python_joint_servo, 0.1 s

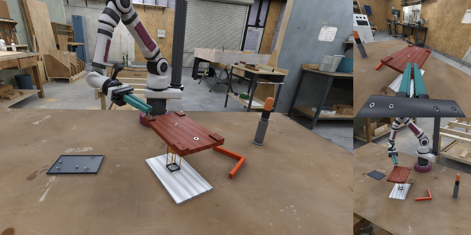R joints 50 35 129 48 95 -12, 347 -51 200, 62 75 -24, 77 -64 -1, 6. Camera 910 -54 407, -91 16 -38, 15 99 7
arm.servo_j([0.871, 0.607, 2.248, 0.834, 1.655, -0.203])
arm.gripper.move(0.006)

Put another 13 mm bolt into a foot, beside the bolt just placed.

arm.servo_j([0.871, 0.612, 2.247, 0.835, 1.654, -0.206])
arm.gripper.move(0.000)
